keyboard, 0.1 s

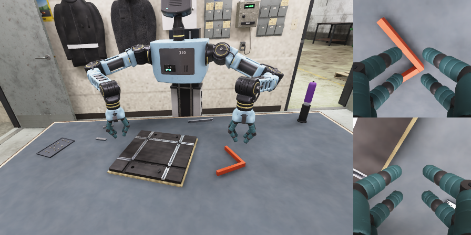R -300 464 763, 0 100 0, -95 0 -32, 23, tips 19 -19 131, 19 20 131, -19 20 131, -19 -20 131. L 246 442 650, 0 100 1, 96 0 -28, 22, tips 19 19 131, 19 -19 131, -19 -19 131, -19 19 131. Base. Camera 548, -2 46 89, 100 5 0

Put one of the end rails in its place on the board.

R> a17 f3 w8 q6 L> r1
